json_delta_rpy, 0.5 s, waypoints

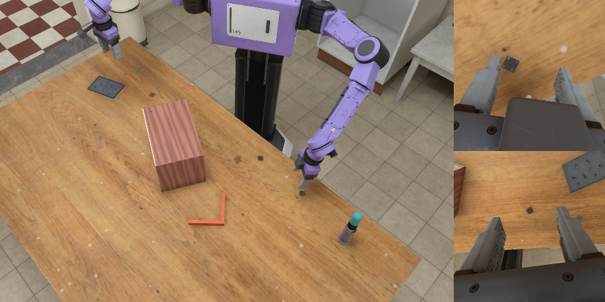R 333 -509 1087, 0 0 -100, -41 -91 0, 60. L 555 297 851, 5 -20 -98, -91 -41 4, 66. Base. Camera 1397 248 2122, -57 -16 -81, -26 96 0

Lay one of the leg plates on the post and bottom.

{"right": {"position": {"x": -0.1, "y": -0.2, "z": -0.2}}, "left": {"position": {"x": 11.7, "y": 27.3, "z": -18.3}, "rotation": {"roll": 11.3, "pitch": 3.6, "yaw": 0.6}}, "base": {"forward": 0.1, "left": 0.0, "turn_left": 0.0}}
